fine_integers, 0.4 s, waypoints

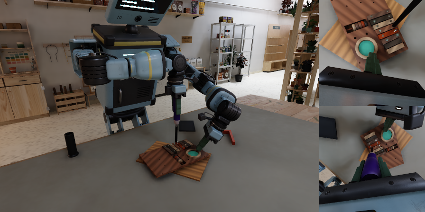R 434 24 203, 0 2 -100, 95 -30 0, 34. L 533 72 44, -34 -41 -84, -76 64 -1, 0. Base. Camera 1022 -445 472, -80 51 -31, 55 83 -3
43380,2406,20261,-25209,-18467,-273,3424,53339,7230,4354,10993,-23700,3268,0,0,0,0

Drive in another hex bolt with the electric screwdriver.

43477,2411,20324,-25204,-18463,-263,2020,53160,7381,3468,11070,-23706,3091,20,-8,-9,0
